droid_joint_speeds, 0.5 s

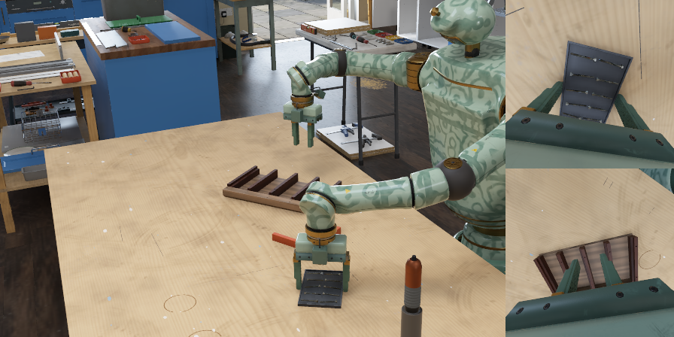R joints 99 68 -81 115 129 -117 47, 470 -330 901, 0 0 -100, -63 78 0, 38. L joints 88 22 -78 46 107 -102 -65, 672 245 774, 0 1 -100, -87 49 0, 96. Torso joints 215. Base. Camera 1199 1435 1598, -28 -88 -38, -94 32 -6

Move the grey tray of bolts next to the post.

[0.00, 0.00, 0.00, 0.00, 0.00, 0.00, 0.00, 0.65, 0.10, 0.15, -0.10, 0.58, 0.18, -0.17, 0.45, 0.24, 0.000, 0.000, 0.000, 0.000]
